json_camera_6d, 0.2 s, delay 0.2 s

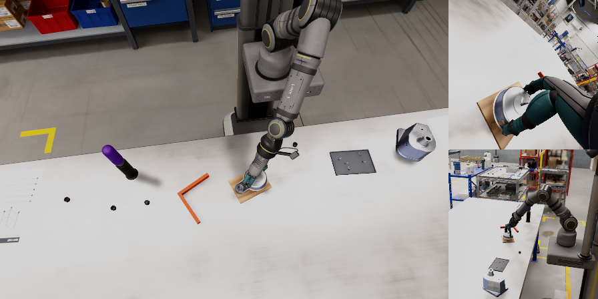R 111 97 867, 4 45 89, -70 64 -30, 72, tips 13 -3 105, 18 82 106, 3 82 105. Base. Camera 870, -4 -46 -89
{"arm": {"position": [0.111, 0.097, 0.867], "rotation": [0.709, 0.615, -0.345, -0.705, 0.645, -0.297], "gripper": 0.072, "thumb": [0.013, -0.003, 0.105], "index": [0.018, 0.082, 0.106], "middle": [0.003, 0.082, 0.105]}, "base": [0.000, 0.000, 0.000]}

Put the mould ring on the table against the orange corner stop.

{"arm": {"position": [0.111, 0.095, 0.862], "rotation": [0.708, 0.616, -0.345, -0.705, 0.644, -0.297], "gripper": 0.056, "thumb": [0.016, 0.044, 0.098], "index": [0.017, 0.050, 0.104], "middle": [0.003, 0.066, 0.104]}, "base": [0.000, 0.000, 0.000]}
